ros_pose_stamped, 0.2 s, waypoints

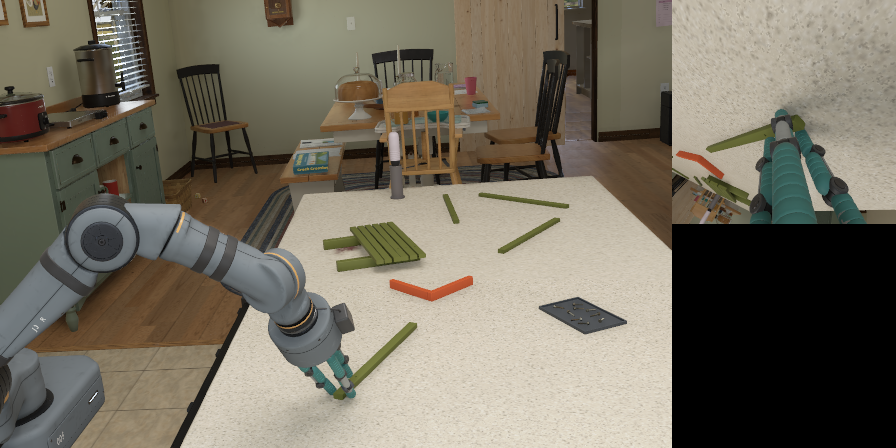R 579 131 21, 22 53 -82, -30 -76 -57, 33. Base. Camera 731 -1054 631, -11 96 -27, 99 9 -8
pose: {position: {x: 0.5787, y: 0.1313, z: 0.0212}, orientation: {x: -0.937, y: 0.180, z: -0.059, w: 0.292}}
gripper: {position: 0.0333}
base: {forward: 0.0000, left: 0.0000, turn_left: 0.000}

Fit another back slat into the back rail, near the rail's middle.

pose: {position: {x: 0.5787, y: 0.1313, z: 0.0247}, orientation: {x: -0.938, y: 0.180, z: -0.058, w: 0.292}}
gripper: {position: 0.0453}
